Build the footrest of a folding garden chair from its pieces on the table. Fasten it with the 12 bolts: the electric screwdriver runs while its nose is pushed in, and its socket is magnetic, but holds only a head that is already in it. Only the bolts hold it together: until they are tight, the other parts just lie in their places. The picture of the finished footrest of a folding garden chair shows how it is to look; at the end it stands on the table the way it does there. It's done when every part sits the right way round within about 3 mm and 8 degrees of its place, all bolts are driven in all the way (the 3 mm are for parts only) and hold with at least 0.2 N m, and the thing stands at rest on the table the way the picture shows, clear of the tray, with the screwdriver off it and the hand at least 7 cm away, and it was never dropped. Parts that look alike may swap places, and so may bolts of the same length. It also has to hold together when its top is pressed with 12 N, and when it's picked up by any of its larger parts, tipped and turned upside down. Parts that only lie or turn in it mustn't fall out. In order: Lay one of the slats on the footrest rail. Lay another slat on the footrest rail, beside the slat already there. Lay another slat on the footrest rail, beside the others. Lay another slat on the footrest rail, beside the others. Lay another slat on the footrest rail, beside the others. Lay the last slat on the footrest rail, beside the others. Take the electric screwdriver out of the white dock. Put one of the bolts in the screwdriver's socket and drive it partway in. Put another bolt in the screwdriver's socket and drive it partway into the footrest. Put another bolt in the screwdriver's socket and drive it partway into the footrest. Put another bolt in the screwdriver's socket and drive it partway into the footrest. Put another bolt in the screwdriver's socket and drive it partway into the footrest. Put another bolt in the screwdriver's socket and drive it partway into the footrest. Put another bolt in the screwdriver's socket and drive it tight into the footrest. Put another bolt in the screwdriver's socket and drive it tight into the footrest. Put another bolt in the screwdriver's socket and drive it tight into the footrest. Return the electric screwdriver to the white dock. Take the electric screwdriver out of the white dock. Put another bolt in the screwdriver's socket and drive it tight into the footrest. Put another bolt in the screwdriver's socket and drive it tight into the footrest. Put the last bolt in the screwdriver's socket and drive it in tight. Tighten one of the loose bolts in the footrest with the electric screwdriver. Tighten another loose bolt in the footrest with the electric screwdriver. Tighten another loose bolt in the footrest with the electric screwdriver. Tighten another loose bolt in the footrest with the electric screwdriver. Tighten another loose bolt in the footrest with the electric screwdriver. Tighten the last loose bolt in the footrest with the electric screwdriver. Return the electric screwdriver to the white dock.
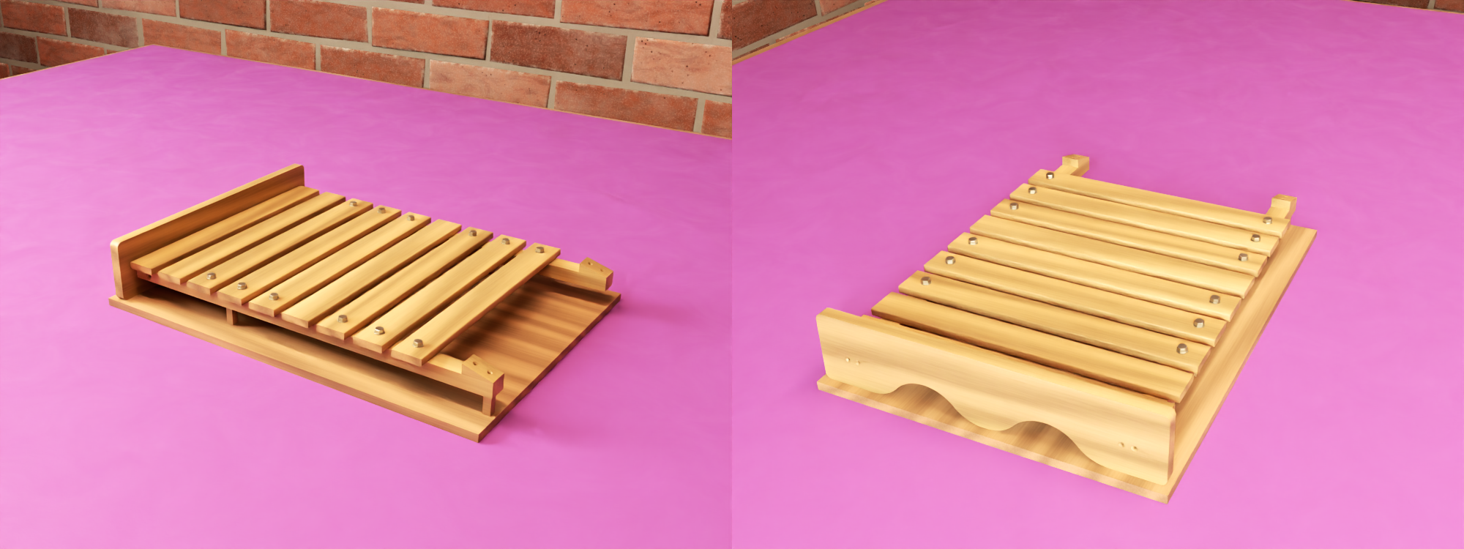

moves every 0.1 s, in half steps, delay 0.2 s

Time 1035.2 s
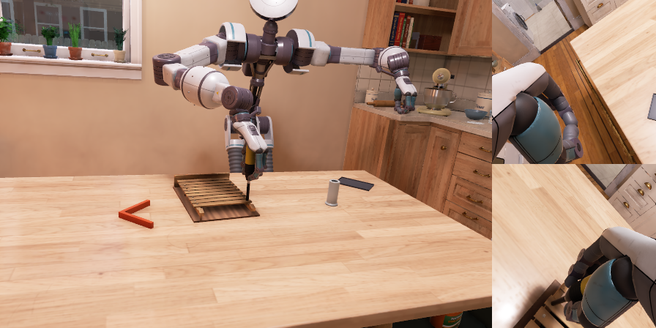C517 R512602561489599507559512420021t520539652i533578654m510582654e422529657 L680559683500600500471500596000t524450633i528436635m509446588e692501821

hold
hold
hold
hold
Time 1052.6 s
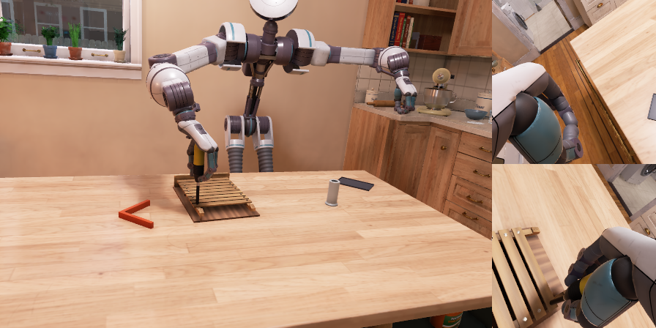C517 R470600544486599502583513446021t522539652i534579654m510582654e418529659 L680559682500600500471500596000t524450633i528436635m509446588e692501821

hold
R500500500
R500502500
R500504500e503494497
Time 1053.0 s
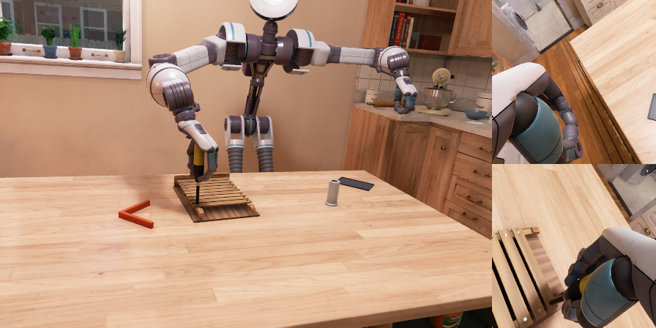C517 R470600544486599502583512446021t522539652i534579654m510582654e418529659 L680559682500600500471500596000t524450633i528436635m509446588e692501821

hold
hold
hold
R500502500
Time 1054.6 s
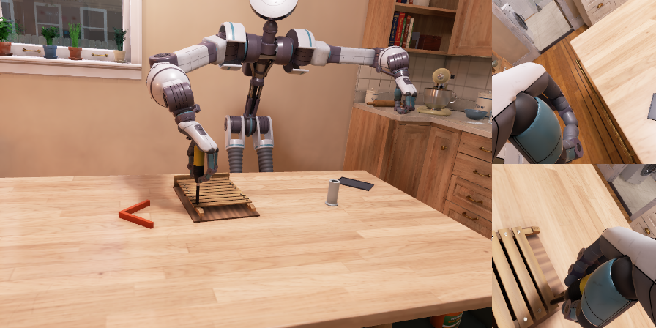C517 R470601544486599501583512446021t522539652i534579654m510582654e419528659 L680559683500600500471500596000t524450633i528436635m509446588e692501821

hold
hold
R500508497
hold
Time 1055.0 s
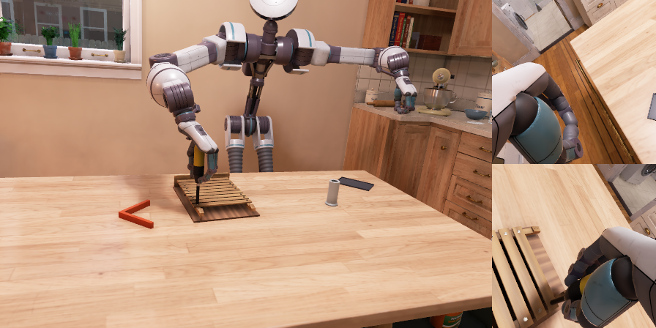C517 R470601544486599501583513446021t522539652i534579654m510582654e419528659 L680559683500600500471500596000t524450633i528436635m509446588e692501821

hold
Rt500522492
R499508501
hold
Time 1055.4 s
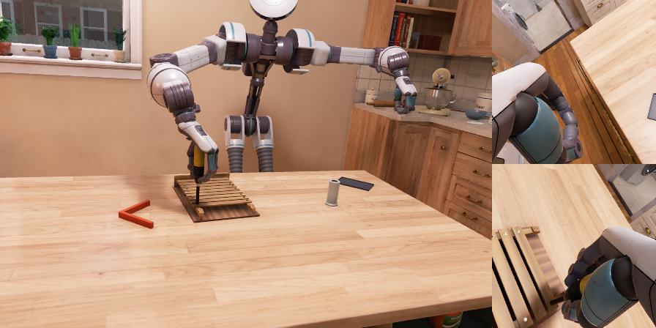C517 R471601544486599502583513446021t522539652i534579654m510581654e419529659 L680559683500600500471500596000t524450633i528436635m509446588e692501821

R499508499
hold
hold
hold
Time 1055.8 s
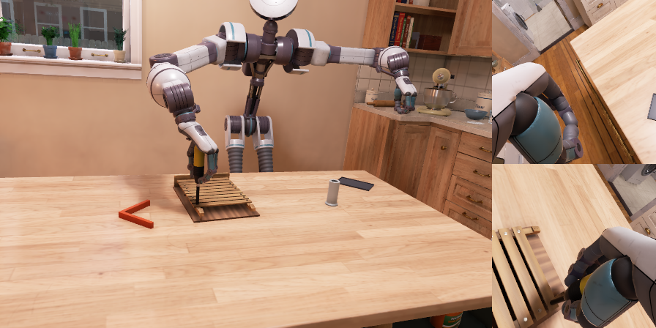C517 R471601544486599502583513446021t522539652i534579654m510581654e419529659 L680559683500600500471500596000t524450633i528436635m509446588e692501821

hold
hold
hold
hold
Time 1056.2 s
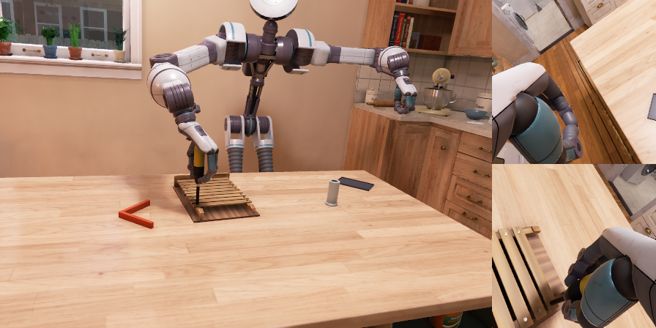C517 R471601544486599502583513446021t522539652i534579654m510581654e419529659 L680559683500600500471500596000t524450633i528436635m509446588e692501821

R499508501
hold
hold
Rt507523493i499496499m498485495
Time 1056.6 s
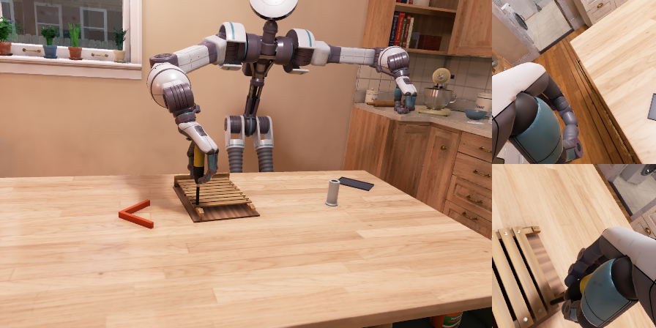C517 R471602544486599502583513446021t517539652i534577654m510582654e419529659 L680559683500600500471500596000t524450633i528436635m509446588e692501821

Rt509524493
hold
Ri498494498
hold
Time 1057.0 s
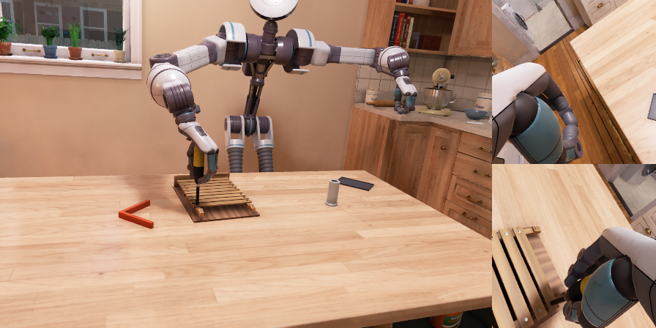C517 R471602544486599502583513446021t521539652i534578654m509581654e419529659 L680559683500600500471500596000t524450633i528436635m509446588e692501821

hold
Rt503523492
Ri499493498
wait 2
R499504499
R499500499
R499498499
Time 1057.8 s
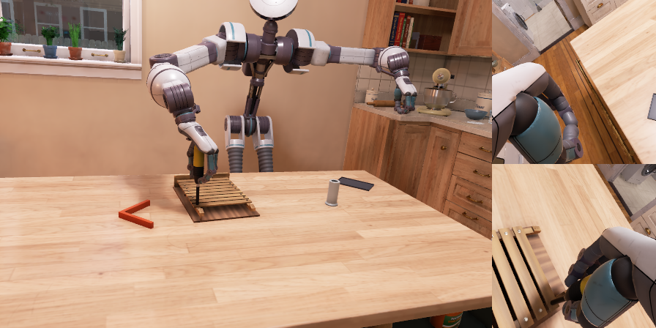C517 R471602544486599502583513446021t521539652i533579654m509581654e419529659 L680559683500600500471500596000t524450633i528436635m509446588e692501821

R499498499
R499498499
hold
R500498500500500500500
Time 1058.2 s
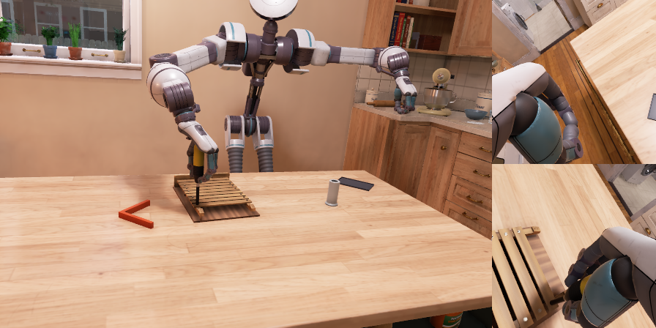C517 R470601544486599502583513446021t521539652i533579654m509581654e419528659 L680559683500600500471500596000t524450633i528436635m509446588e692501821

R500498500
Rm500486494
hold
hold
hold
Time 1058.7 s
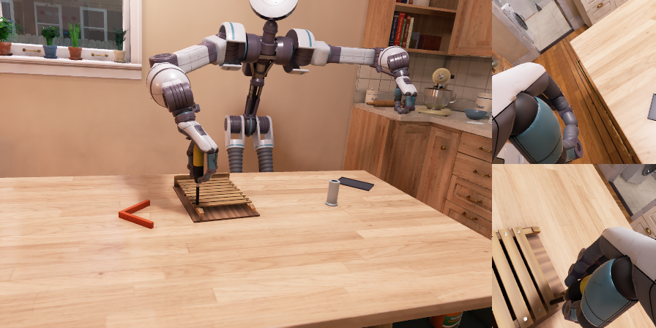C517 R470601544486599502583513446021t521539652i533579654m509581654e419528659 L680559682500600500471500596000t524450633i528436635m509446588e692501821

Rt503523492
hold
hold
hold
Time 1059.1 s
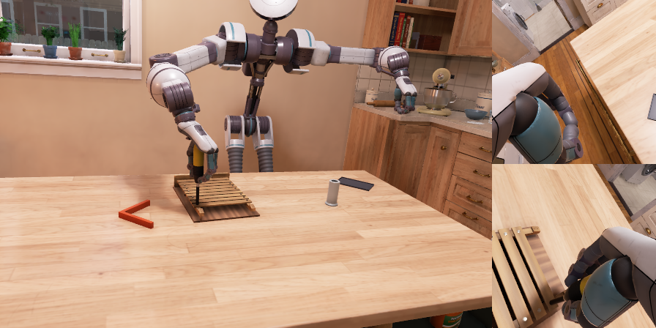C517 R470601544486599502583513446021t522539652i533579654m510581654e419528659 L680559682500600500471500596000t524450633i528436635m509446588e692501821

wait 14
Rm499486494
hold
hold
hold
hold
hold
hold
hold
hold
hold
hold
hold
hold
R504500507493500504500
R509500513487500509500
R513502521479500513500
R514504525477500513500
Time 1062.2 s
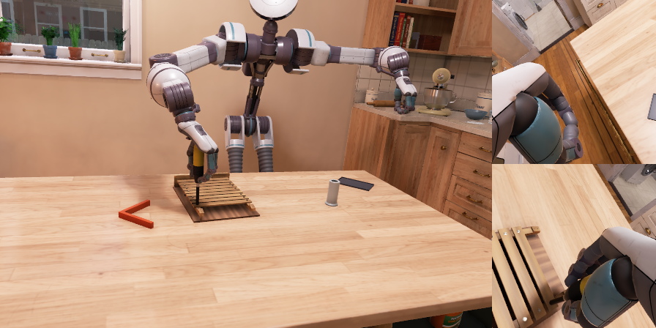C517 R471601544484599499583513445021t522539652i533579654m509581654e416528661 L680560682500600500471500596000t524450633i528436635m509446588e692501821

R515504526475500514500
R515506526475500514500
R516508524476500516500
R514508522479500513500
